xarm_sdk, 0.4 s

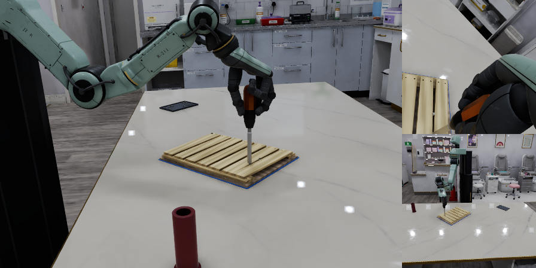R 499 519 177, 0 -4 -100, 26 96 -4, 19, tips 19 37 148, 31 73 149, 7 77 149, -14 51 67. Base. Camera 1287 -96 445, -82 48 -32, 52 85 -5
arm.set_servo_cartesian([498.6, 519.2, 176.9, -178.0, 0.5, 164.8])
arm.set_gripper_position(140)
arm.move_thumb(19.1, 36.7, 148.3)
arm.move_index(30.7, 72.9, 149.3)
arm.move_middle(6.9, 76.7, 149.1)
arm.move_ring(-14.1, 51.4, 67.4)
base.move(0.0, 0.0, 0.0)

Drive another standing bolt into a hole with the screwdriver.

arm.set_servo_cartesian([498.0, 521.2, 178.7, -178.0, 0.5, 164.8])
arm.set_gripper_position(33)
arm.move_thumb(22.9, 74.7, 132.3)
arm.move_index(26.8, 54.1, 142.3)
arm.move_middle(6.6, 55.2, 138.4)
arm.move_ring(-14.2, 51.5, 67.4)
base.move(0.2, 0.0, 0.0)
